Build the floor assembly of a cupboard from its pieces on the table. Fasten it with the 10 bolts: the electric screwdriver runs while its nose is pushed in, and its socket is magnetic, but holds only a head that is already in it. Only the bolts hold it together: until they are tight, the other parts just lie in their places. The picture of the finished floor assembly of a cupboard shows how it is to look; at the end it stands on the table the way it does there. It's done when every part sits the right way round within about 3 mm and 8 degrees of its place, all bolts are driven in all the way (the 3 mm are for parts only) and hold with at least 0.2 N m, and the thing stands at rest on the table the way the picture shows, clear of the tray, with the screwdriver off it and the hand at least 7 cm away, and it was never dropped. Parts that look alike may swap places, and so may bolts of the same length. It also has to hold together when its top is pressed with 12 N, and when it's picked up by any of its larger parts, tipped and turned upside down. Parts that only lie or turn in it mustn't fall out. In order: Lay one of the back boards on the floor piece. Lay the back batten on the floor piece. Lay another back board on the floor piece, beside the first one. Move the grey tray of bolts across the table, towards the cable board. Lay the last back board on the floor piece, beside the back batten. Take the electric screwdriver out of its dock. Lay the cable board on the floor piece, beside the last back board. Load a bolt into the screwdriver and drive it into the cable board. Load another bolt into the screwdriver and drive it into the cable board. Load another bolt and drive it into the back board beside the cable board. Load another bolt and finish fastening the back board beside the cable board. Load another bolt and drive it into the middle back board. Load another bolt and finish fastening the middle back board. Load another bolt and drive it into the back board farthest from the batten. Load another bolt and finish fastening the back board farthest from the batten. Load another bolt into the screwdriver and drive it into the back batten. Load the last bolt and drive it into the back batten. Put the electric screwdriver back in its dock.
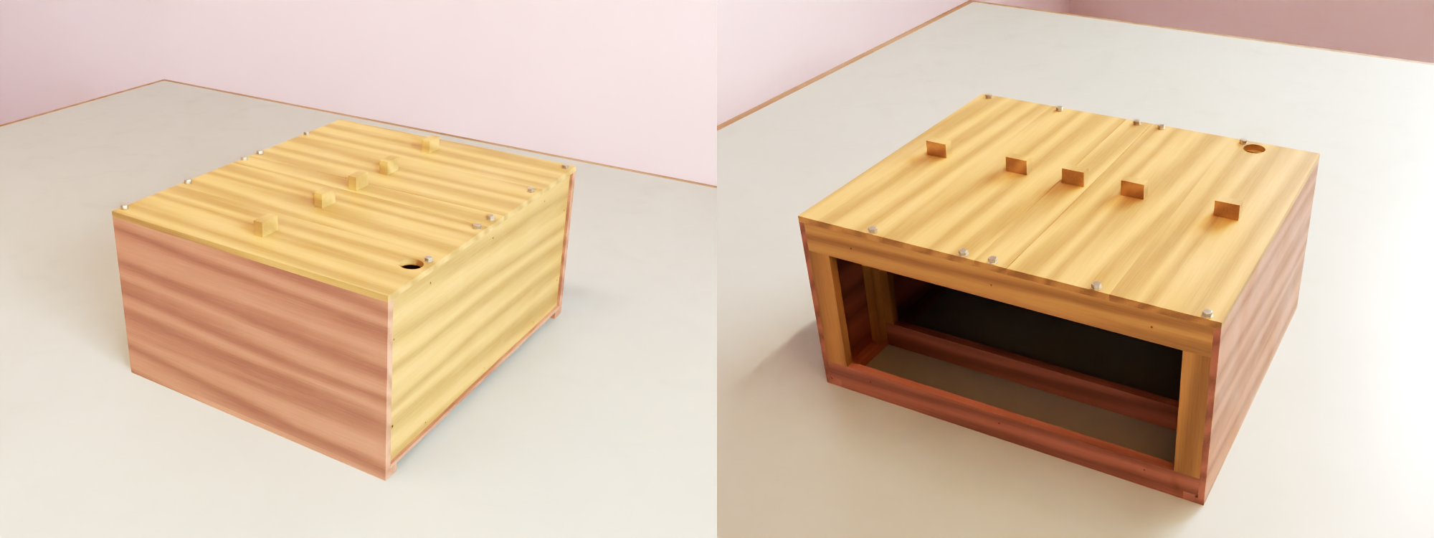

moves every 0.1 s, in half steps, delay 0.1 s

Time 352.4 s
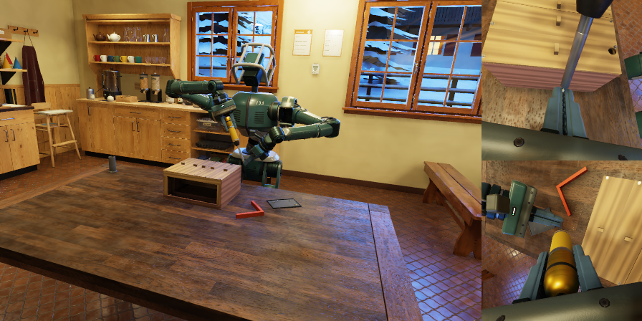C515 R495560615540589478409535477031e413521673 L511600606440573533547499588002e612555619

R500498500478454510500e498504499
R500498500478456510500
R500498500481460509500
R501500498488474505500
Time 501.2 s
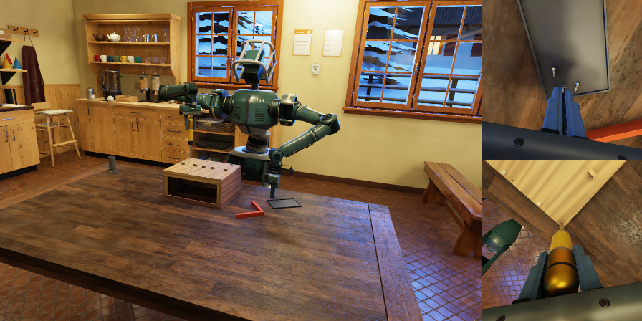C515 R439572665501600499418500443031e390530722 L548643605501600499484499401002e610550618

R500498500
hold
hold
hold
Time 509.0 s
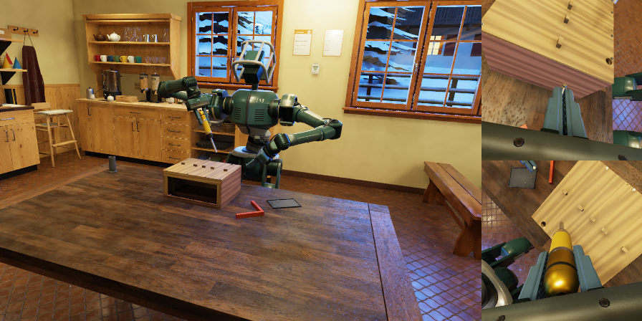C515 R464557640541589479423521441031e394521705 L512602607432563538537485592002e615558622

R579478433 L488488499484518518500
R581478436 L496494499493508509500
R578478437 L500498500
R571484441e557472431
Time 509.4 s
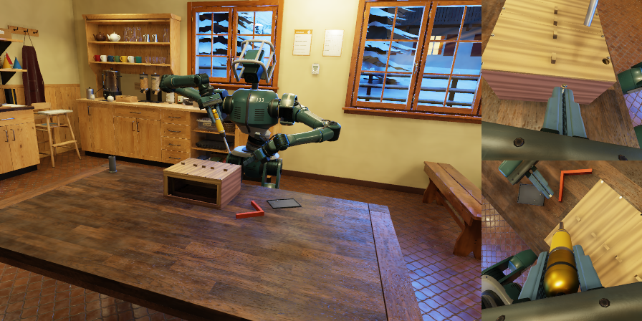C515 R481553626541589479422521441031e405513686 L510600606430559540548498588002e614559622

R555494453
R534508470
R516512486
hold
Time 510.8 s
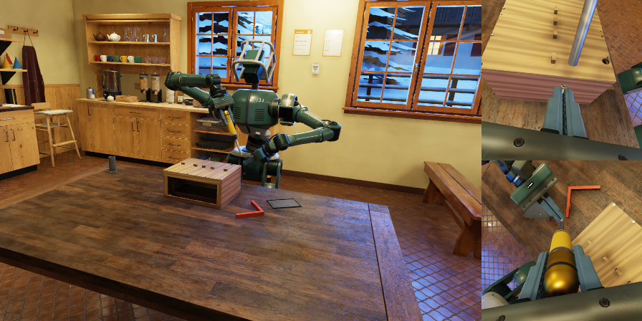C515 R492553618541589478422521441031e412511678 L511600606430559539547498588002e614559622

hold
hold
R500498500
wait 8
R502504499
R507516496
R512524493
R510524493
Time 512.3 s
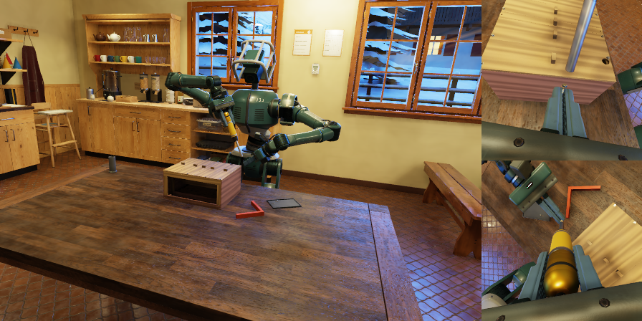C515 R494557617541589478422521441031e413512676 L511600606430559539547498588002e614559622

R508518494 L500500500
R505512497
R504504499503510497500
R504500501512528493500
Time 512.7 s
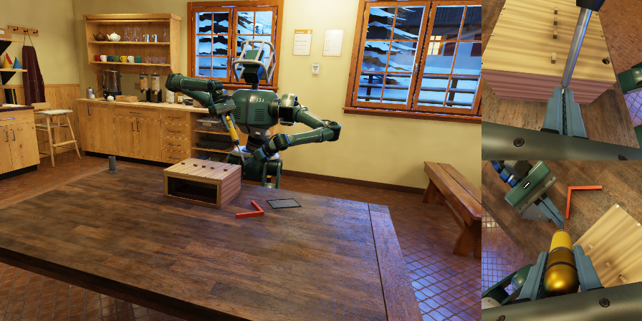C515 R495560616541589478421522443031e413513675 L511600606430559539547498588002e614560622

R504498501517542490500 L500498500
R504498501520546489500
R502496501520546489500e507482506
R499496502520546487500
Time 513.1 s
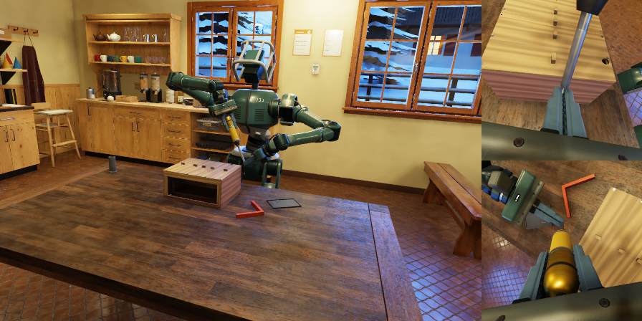C515 R496560615540589478409534475031e415510675 L511600606430559540548498588002e614560622

R499496502520546487500
R502496501520546489500
R502496501522546490500
R500496500520546487500
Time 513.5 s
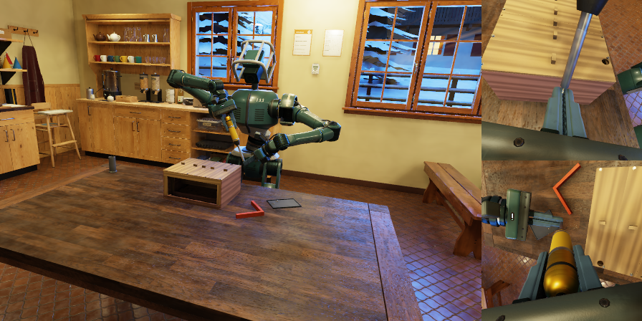C515 R495559614539589478410543512031e416507676 L511599606430559540548498588002e614560622

R500498500520546487500
R500496500520546489500
R502498501517536492500e509482505
R500498500
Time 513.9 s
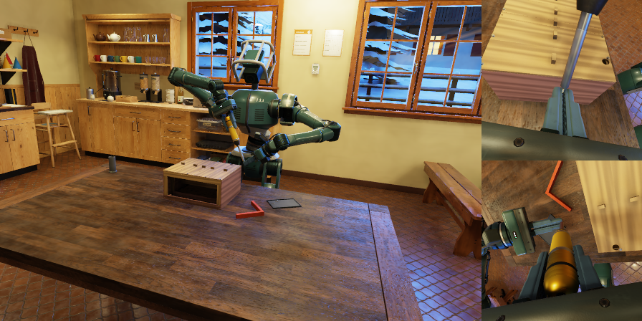C515 R495559613539589478423545545031e417504677 L511600606430559540548498588002e614560622

hold
R498496499501500498500
R498494501
hold
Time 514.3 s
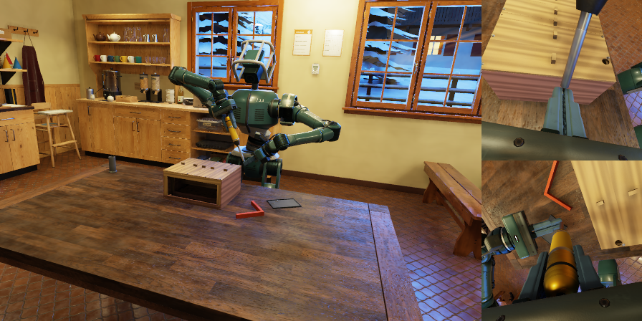C515 R495559613539589478424545547031e417504677 L510599606430559540548498588001e614560622

hold
R500496500
hold
hold
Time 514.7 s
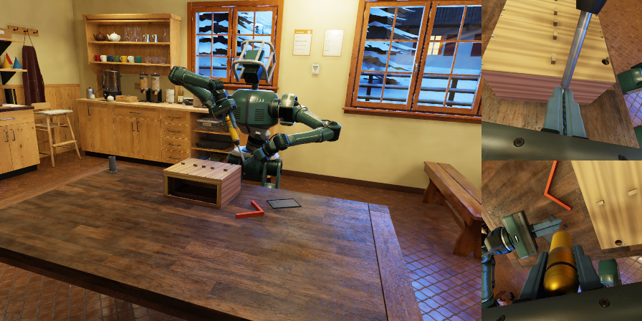C515 R495559613539589478424545547031e417504677 L511599606430559540548498588001e614560622

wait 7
L499502502500500500515
L499502502500500500509
hold
hold
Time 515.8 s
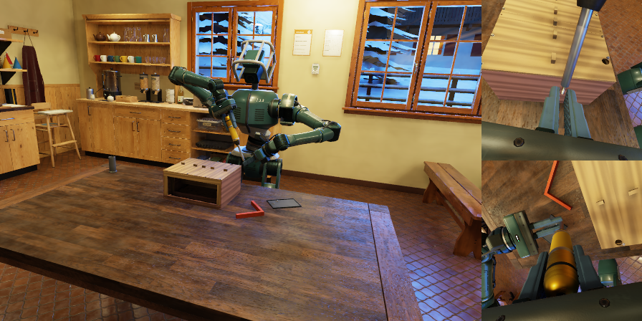C515 R495559613540589478424545547031e417504677 L511600607430559540547497588010e614560622

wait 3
R498494501
R495488503
R493482504
R488478505
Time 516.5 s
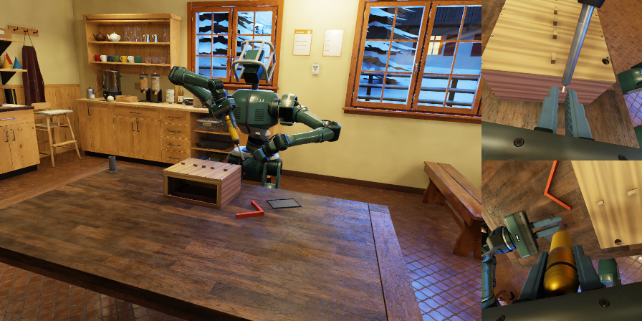C515 R494558614539589478424545547031e417503678 L510600607430559540548498588010e614560622

R475484501501500502500 L505500497
R460492493502500507500 L510500495498502499500
R441498487505500510500 L518512497485510500500
R428500483507500512500 L525524501469520499500
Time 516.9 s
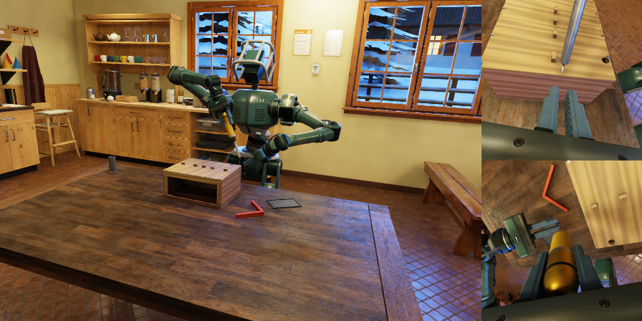C515 R488555613536591479423542548031e415504680 L512600606430560540549499587010e615560623

R421502484506500514500 L534538504455534497500
R420502483506500514500 L543544504445546497500
R420500483508500515500 L546550505443552496500e513490506
R418498481508500515500 L546550507443556494504
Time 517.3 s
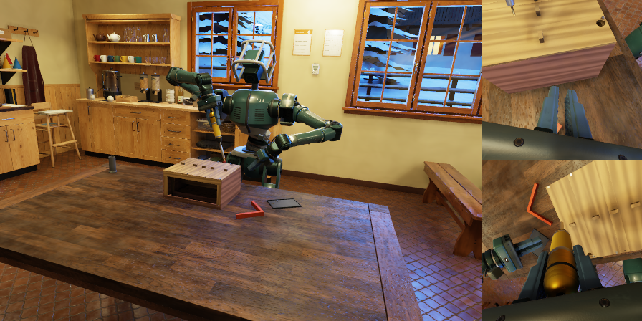C515 R471556609527595485419531550031e413506681 L520609607441574534570526566010e618559624

R419498479506500514500e505498497 L546550505446560491500
R419502479506500514500 L549548504449564489497
R421504479508500517500 L549548504451566488500
R422504482508500517500 L549548502456568487500
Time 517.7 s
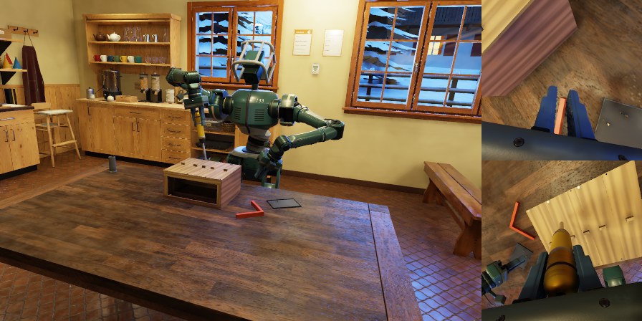C515 R454557605516598490416519551031e414506680 L531620608460588524591537516011e620558626

R422504482506500514500 L549548502461570485500
R420504481506500514500 L551548502464570481500
R424504482506500514500 L551548502466572480500e499496498
R435506486507500512500 L551548502471572477500
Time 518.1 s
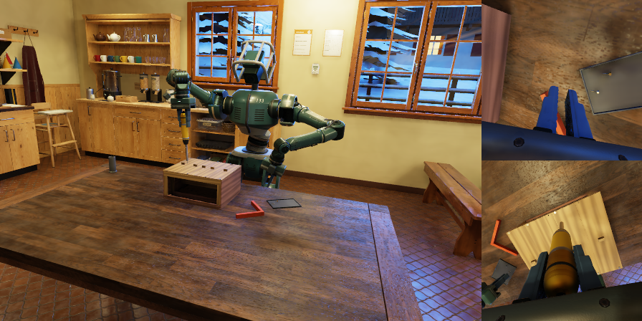C515 R437558601505600496415507552031e415508677 L542631608481597512588523458011e620558626

R457514490504500509500 L547546503478568477505
R481520494501500504500 L541544503481562478500
R494514498 L528538504488542484500
L513532504496520493497
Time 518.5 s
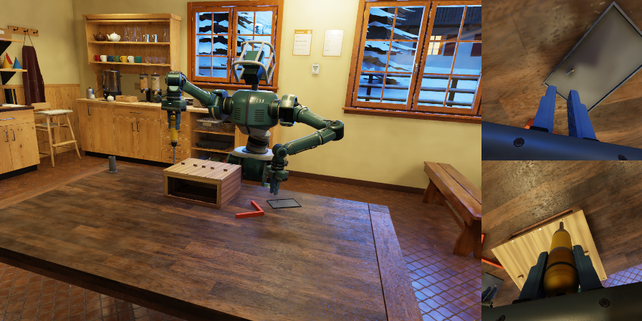C515 R429562599500600499414501552031e415510675 L552640608500600501560501420016e619559625

L504520501
hold
hold
hold
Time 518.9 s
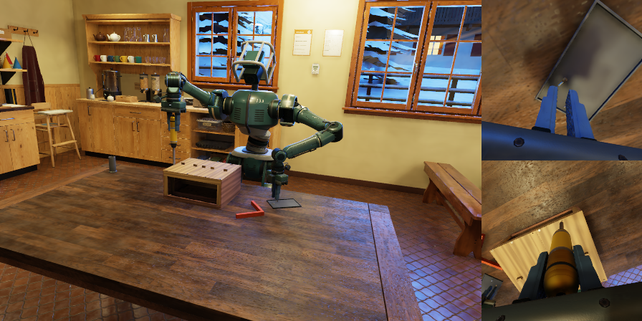C515 R429562599500600499414501552031e415510675 L553644608501600500556499417013e618560625

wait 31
R499506502 L502506501
R501516502 L501516502
R501524502 L499522502
R501524502e497502497 L500522500
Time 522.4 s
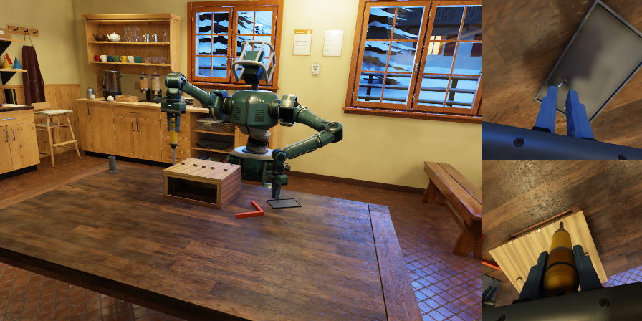C515 R429564599500600498414501552031e414511675 L553646608501600500556499417013e618562625

R499520502 L500518500
R500512500 L500514500
R500508500 L499510502
R502504501
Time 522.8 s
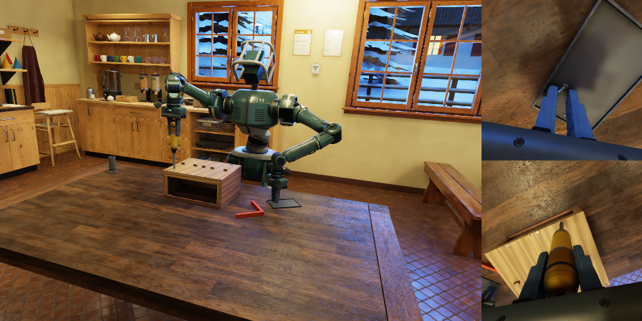C515 R429569599500600499414501552031e414512675 L553649608501600500556499417013e617563625

R502502501
hold
hold
hold
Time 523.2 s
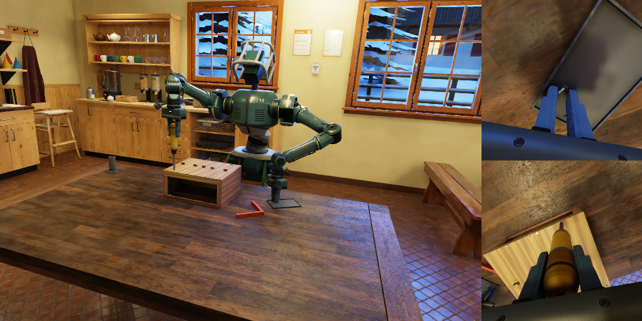C515 R429569599500600498414501552031e414512675 L553649608501600500556499417013e617563625

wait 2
L500502500500500500487
R502500501
R500502500
R500504500 L501502502
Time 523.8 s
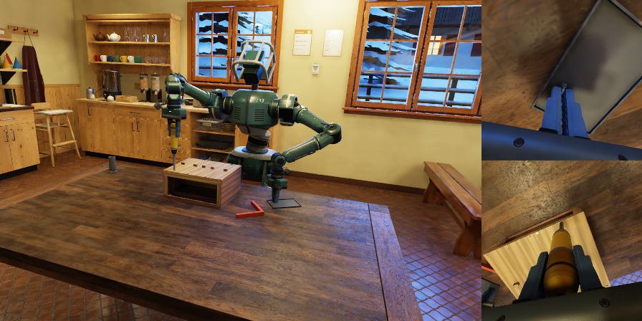C515 R429570599500600498414500552031e414512675 L552649608501600500556499417002e617563625

R500506500
R500506500
R500506500
R500508500
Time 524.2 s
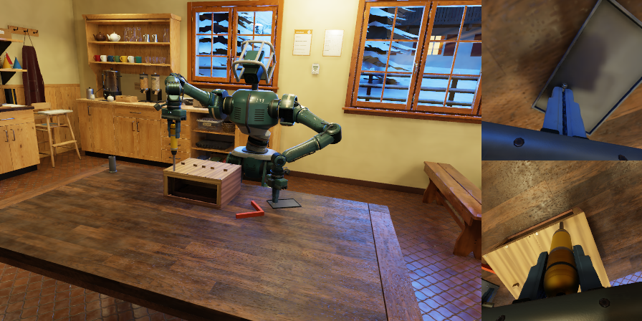C515 R429571599500600498414501552031e414513675 L553649608501600500556499417002e617563625

R500510500
R500510500
R498510499
L502498501
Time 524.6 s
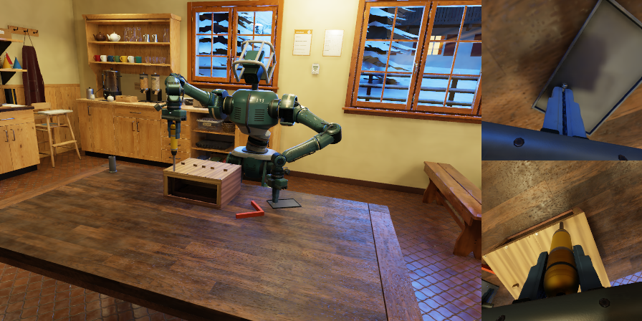C515 R429571599500600498414501552031e414513675 L553649608501600500556499417002e617563625

L502492501
R500510500 L500488500
L498488499
L498488499
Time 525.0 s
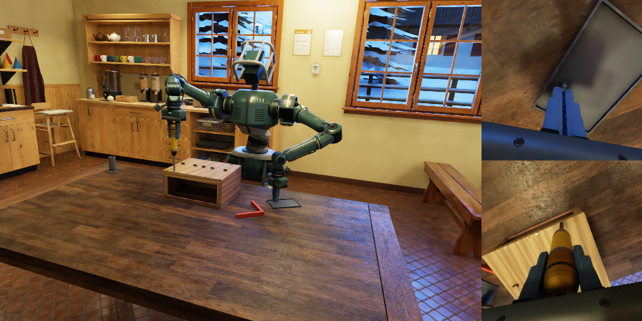C515 R429571599500600498414501552031e413513675 L553647608501600500556499417002e618562625

L500488500
L500488500
L501488498
L501488498
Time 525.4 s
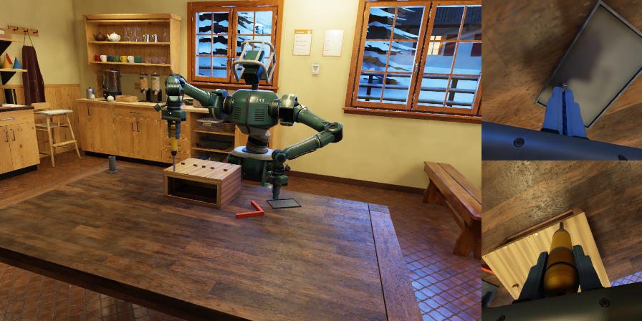C515 R429571599500600498414501552031e413513675 L553645608501600500556499417002e618561625

L500490500
hold
R500510500 L498498499
hold
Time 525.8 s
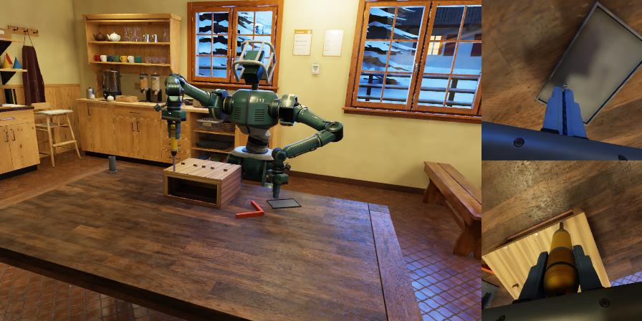C515 R429571599500600498414501552031e413513675 L553643609501600500556499417002e619560625

hold
hold
hold
R500510500
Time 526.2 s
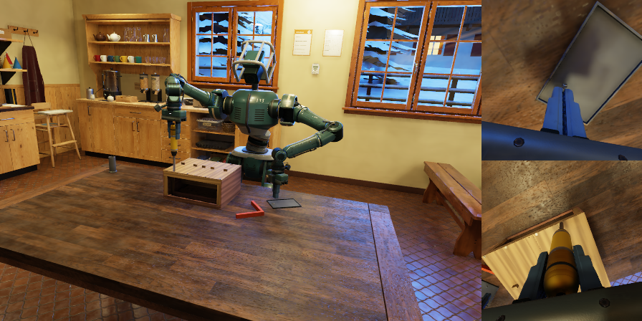C515 R429572599500600498414501552031e413513675 L553643608501600500556499417002e619560625

hold
hold
R500510500
hold
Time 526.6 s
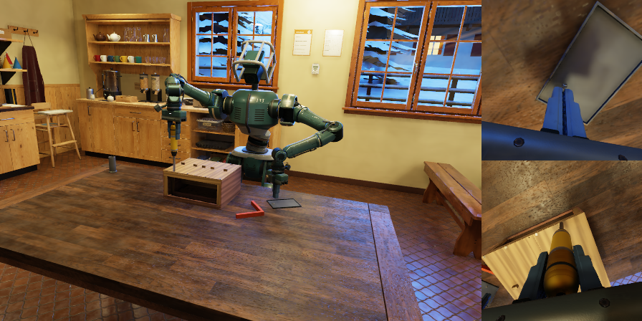C515 R429572599500600498414500552031e413513675 L553643608501600500556499417002e619560625

R500510500
hold
hold
R500510500
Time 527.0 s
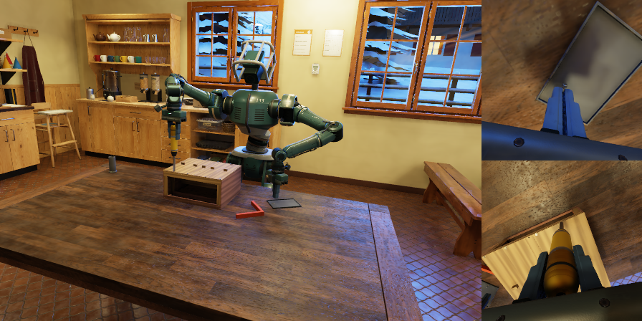C515 R429572599500600498414500552031e413513675 L553643609501600500556499417002e619560625

hold
hold
hold
R500510500
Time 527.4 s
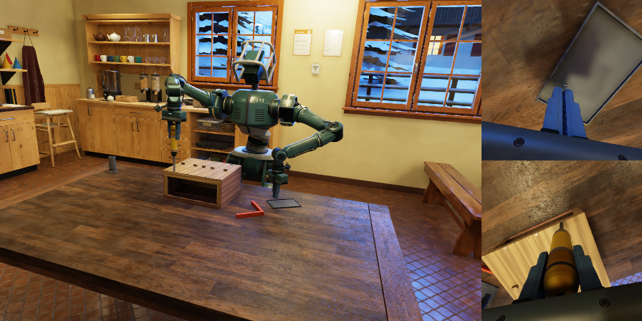C515 R429572599500600498414500552031e413513675 L553643609501600500556499417002e619560625

hold
hold
R500510500
hold
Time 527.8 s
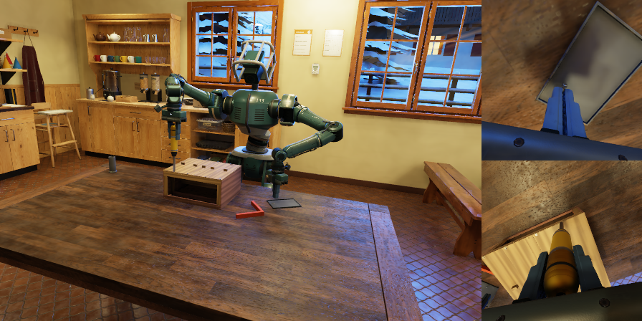C515 R429572599499600498414500552031e413513675 L553643609501600500556499417002e619560625

hold
hold
hold
hold
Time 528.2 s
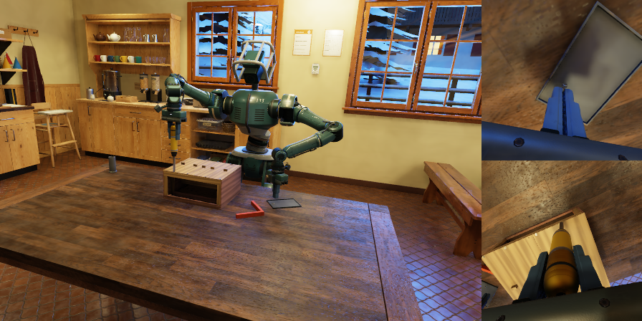C515 R429572599499600498414500552031e413513675 L553643609501600500556499417002e619560625

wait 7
R500506500
R500502500
R500500500
R500500500
